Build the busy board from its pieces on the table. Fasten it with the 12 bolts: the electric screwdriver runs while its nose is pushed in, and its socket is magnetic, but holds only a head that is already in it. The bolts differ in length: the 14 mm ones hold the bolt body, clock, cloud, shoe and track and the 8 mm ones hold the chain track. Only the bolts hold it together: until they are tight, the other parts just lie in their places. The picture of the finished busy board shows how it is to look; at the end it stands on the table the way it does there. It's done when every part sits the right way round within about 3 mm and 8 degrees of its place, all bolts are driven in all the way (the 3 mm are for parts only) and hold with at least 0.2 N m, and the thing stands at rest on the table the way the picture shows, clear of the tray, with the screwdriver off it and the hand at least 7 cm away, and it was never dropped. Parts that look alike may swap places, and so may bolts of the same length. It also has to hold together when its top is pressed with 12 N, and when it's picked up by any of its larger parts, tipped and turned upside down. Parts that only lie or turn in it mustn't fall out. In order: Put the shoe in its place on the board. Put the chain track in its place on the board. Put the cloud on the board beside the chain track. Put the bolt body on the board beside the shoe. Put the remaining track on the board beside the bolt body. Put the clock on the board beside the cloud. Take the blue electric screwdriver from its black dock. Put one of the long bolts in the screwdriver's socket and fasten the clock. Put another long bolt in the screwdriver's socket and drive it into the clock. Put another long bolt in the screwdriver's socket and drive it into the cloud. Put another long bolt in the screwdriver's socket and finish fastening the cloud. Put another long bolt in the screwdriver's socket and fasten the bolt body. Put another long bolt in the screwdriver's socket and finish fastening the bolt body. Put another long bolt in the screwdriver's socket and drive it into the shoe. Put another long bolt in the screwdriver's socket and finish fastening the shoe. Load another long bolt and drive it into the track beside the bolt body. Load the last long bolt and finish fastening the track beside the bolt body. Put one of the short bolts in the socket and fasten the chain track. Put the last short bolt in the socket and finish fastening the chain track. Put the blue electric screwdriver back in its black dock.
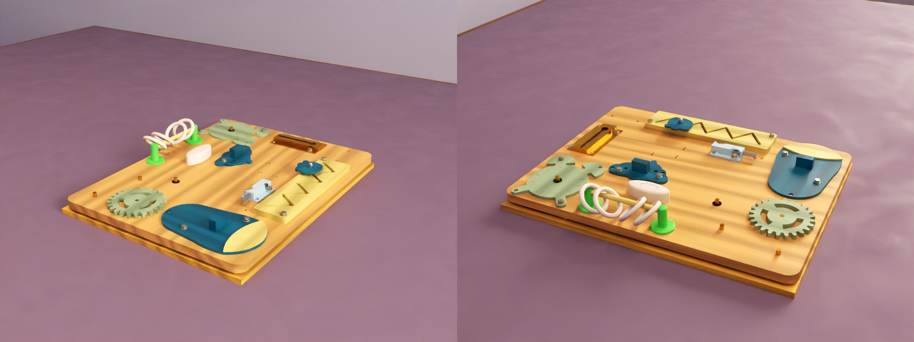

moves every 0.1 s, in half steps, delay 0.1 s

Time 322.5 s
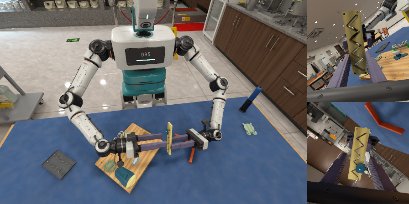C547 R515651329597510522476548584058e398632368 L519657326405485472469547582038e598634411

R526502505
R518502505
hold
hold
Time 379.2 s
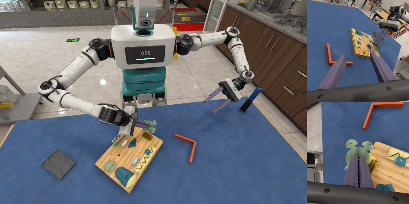C547 R491666356552581528479544413003e386609366 L580640373424544452435440547062e617586476

R435546527481520555500 L594490542531492475500
R427548529478524560500 L597490541531492475494
R422550528477524561500 L596488543530492476500
R430548524478524557500 L596488543528492475500
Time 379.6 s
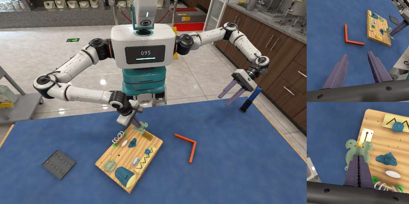C547 R476677363516598507451514414003e390601362 L601638383438568460421445529050e616583480

R456544512486516536500 L598488544528490475500
R482540505495506516500 L598488544528490475500
R495524504 L597488541526490474500e507504485
L597488541525490473500
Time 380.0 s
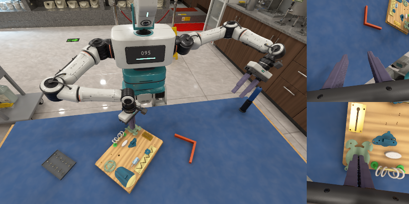C547 R470684364499600500444499417003e396603360 L623635392456585472410458512050e616582479

R500500500 L599486542525488473500
L599486542526488471500
L600486541524488470500
L599486542524486470500
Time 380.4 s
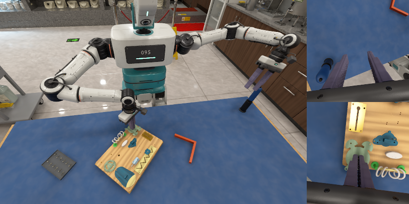C547 R470684364499600500444500417003e396603360 L645631402478596485403477496050e618582474

L598486544523486472500
L591490540522490474500
L564504527515494481500
L535516513509496489500
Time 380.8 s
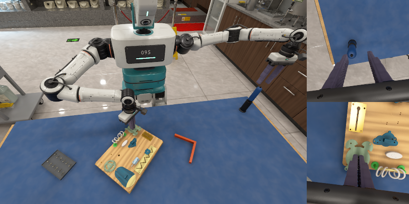C547 R470684364499600500444500417003e396603360 L664629411497600498401496485050e620585468

L514512504
hold
L499502497501502498500
hold
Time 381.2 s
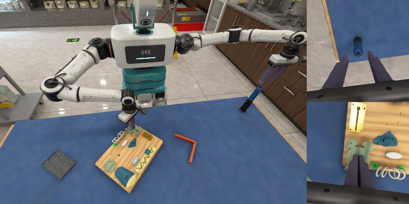C547 R470684364499600500444500417003e396603360 L666631411499600500401499484050e620585468

hold
hold
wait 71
R500508500498502499500 L499514502
R502516501497504498500 L498534503
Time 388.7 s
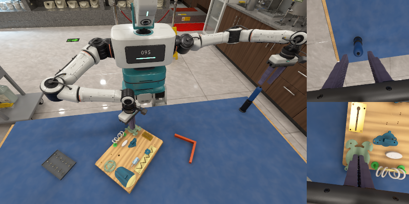C547 R470684364499600500444500417003e396603360 L666631411499600500401499484050e620585468

R502518501498504496500 L498556503
R503516499 L499572502
R500512500 L501580503
R500506500 L500582500e498504506
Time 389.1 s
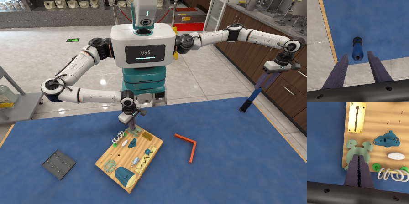C547 R470688364501600499442500419003e395605361 L665645412499600501401499484050e619582471

R500502500 L500568500
R501502498 L501550498498500499460
R501504498 L500530500498500499460
R500504500 L500510500500500500460
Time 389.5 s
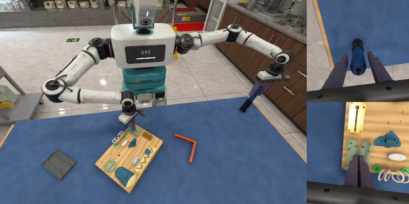C547 R470689364501600499442500419003e396605361 L666658412499600500401499484050e619583471

R500504500 L500500500
R500506500
L500500500500500500490
L500500500500500500490
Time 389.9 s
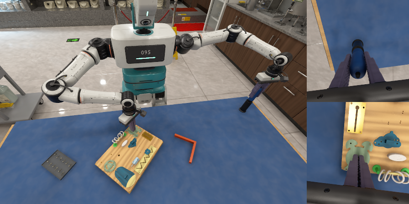C547 R470689364501600499442500419003e396606361 L666659412499600500401499484033e619583471

L500500500500500500490
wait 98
R500504500 L500496500
R499502502 L500488500
R499500502500500500514 L500468500
R499500502500500500511 L500448500
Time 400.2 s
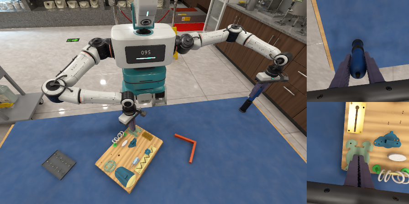C547 R470689364501600499442500419003e395606361 L666657412499600500401499484033e619583471

R500496500 L498434499
R500488500 L498428499
R497474498498504499500 L500426500
R491462492500514500500 L498424499
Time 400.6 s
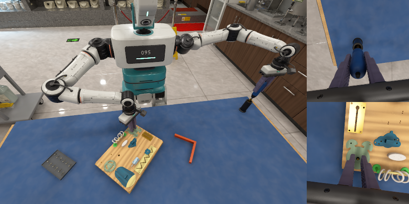C547 R470687364501600499442500419014e395604361 L666643412499600500401499484033e619583471

R480458483500530500509 L492426497
R467462469500550500500 L481434493e505516484
R457466463502562501516e463476517 L458450480
R456466462503568499500 L427476465
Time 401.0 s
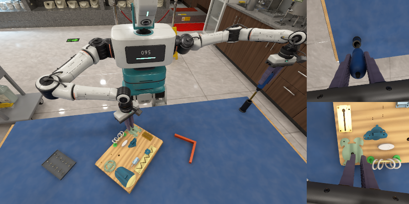C547 R464679359501600498421500439014e388600363 L663628411500600500401499484033e619585469

R456466462503568499515 L410494459
R456468462502568501500 L407498456e501508498
R457466460501568503506 L406498454
R457466460502568501500 L404498453
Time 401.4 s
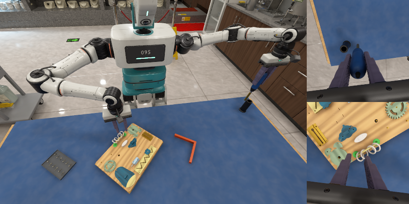C547 R455671351501600499401500487041e380596368 L644626402500600500401500484033e620585469

R456466462502566501500 L403498454
R456468462499564502500 L403498454
R466476471499550502500 L423500465
R483488486500526500500 L454500480
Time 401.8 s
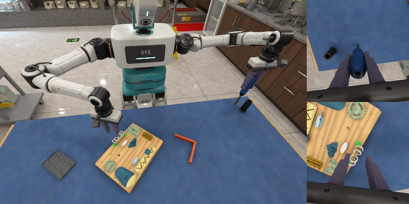C547 R445664343500600500407500536041e375594372 L623626392500600500401500484033e621591460

R494494494500510500500 L474498488
R498498496500504500500 L482498491e501500491
R497498498500504500500 L482498491
R497498498500504500500 L480498490e501496491
